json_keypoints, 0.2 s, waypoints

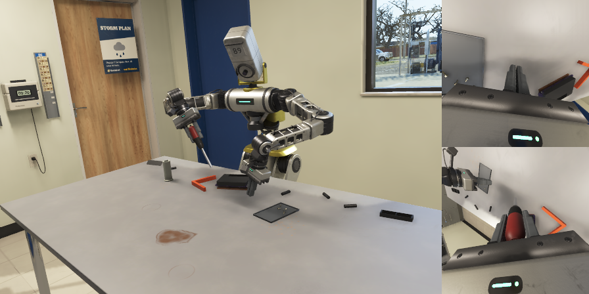R 483 35 261, -4 50 -87, 47 -76 -45, 30. L 473 312 65, 1 -33 -94, -15 -93 32, 2. Base. Camera 1415 1137 549, -68 -70 -23, -70 71 -9
{"right": {"points": [487.6, -24.2, 365.1, 471.0, 54.4, 272.5, 494.7, 16.4, 249.6]}, "left": {"points": [471.6, 351.8, 178.7, 471.4, 302.0, 69.0, 474.7, 322.4, 61.9]}, "base": [0.0, 0.0, 0.000]}

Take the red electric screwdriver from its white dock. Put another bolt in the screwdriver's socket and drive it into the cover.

{"right": {"points": [487.7, -22.8, 365.1, 473.4, 52.0, 270.2, 492.4, 21.6, 251.9]}, "left": {"points": [469.1, 333.0, 181.0, 473.2, 273.8, 76.2, 470.4, 292.0, 67.8]}, "base": [-0.1, 0.0, 0.000]}
